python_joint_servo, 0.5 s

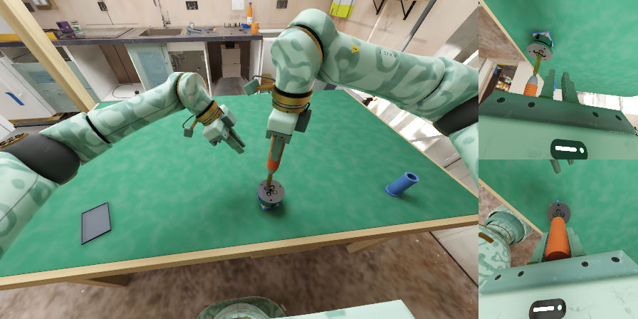R joints 105 36 -78 112 -127 127 152, 451 -133 247, 0 0 -100, 87 -49 0, 33. L joints 91 16 -77 77 -98 84 107, 534 -51 187, -16 -59 -79, 97 -26 0, 15. Torso joints 252. Base. Camera 182 -9 524, 67 -7 -74, -11 -99 0
right.servo_j([1.837, 0.623, -1.369, 1.952, -2.217, 2.215, 2.646])
right.gripper.move(0.033)
left.servo_j([1.597, 0.288, -1.352, 1.350, -1.711, 1.468, 1.863])
left.gripper.move(0.015)
torso.move(0.252)
base.move(0.000, 0.000, 0.000)

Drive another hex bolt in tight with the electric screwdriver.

right.servo_j([1.833, 0.622, -1.370, 1.950, -2.222, 2.210, 2.648])
right.gripper.move(0.000)
